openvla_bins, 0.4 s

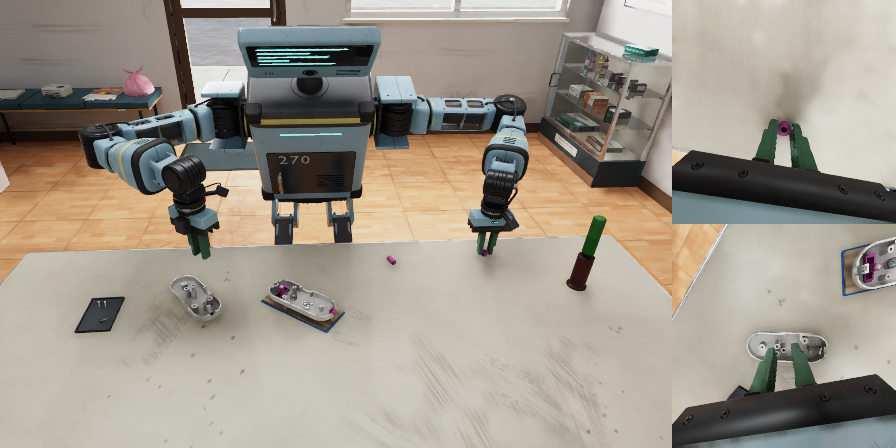R -325 66 1125, 2 84 55, 85 27 -45, 21. L 420 72 1318, 0 84 54, -100 3 -5, 18. Camera 785, 0 -84 -54

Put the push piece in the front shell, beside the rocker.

150 123 128 127 162 143 61 123 113 117 130 126 131 0
